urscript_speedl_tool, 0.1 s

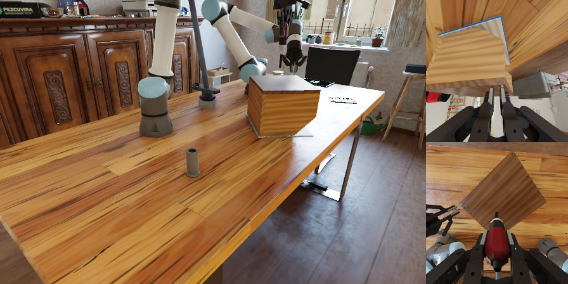R 306 71 1265, -1 100 -1, -60 -1 -80, 30. L 408 252 1402, -14 66 -74, 98 -1 -19, 10. Camera 489, 0 43 90, 100 -1 0

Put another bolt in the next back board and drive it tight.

speedl(in_tool([0.023, -0.199, 0.012, 0.00, 0.00, 0.00]), a=5) # right
rq_move(195) # right
speedl(in_tool([0.103, 0.120, -0.038, 0.03, 0.51, -0.04]), a=5) # left
rq_move(224) # left
